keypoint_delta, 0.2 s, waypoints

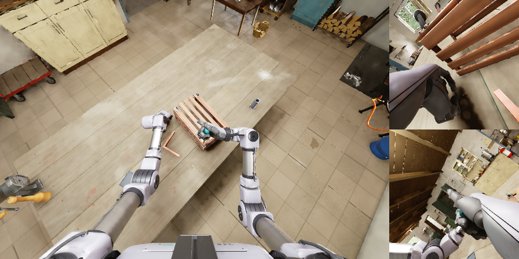R 6 527 158, -78 -12 -62, -61 -11 79, 0, tips 68 94 80, 21 32 66, 5 29 60, -10 27 57, -27 38 70. L -194 847 385, -6 100 3, -49 -1 -87, 1, tips 16 -35 108, 22 -58 109, 5 -44 74, -11 -40 66, -27 -38 60. Base. Head 0 69. Camera 869, 0 93 36, 100 0 0

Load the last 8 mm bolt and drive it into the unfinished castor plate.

R501503500502500497497499504t496501500i500502498m500503498r500502496l500500496 L500500500499500495503500503t500500500i500500500m500500499r500500499l500500500
